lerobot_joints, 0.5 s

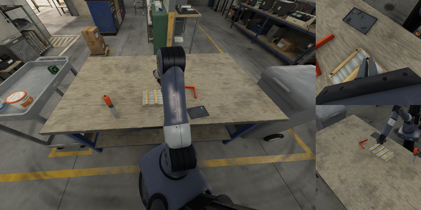R joints 16 51 76 -27 77 136, 453 -212 62, -46 -33 -83, -64 77 5, 6. Torso joints 430. Base. Camera 9 122 688, 55 -25 -80, -42 -91 0
{"j1.pos": 15.8, "j2.pos": 51.2, "j3.pos": 76.4, "j4.pos": -26.8, "j5.pos": 76.7, "j6.pos": 135.8, "grip.pos": 6, "t1.pos": 430.0, "forward.pos": 0.0, "left.pos": 0.0, "turn_left.pos": 0.0}

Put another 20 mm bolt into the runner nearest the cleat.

{"j1.pos": 15.4, "j2.pos": 51.3, "j3.pos": 77.7, "j4.pos": -27.5, "j5.pos": 75.1, "j6.pos": 137.5, "grip.pos": 0, "t1.pos": 430.0, "forward.pos": -0.1, "left.pos": 0.0, "turn_left.pos": 0.0}
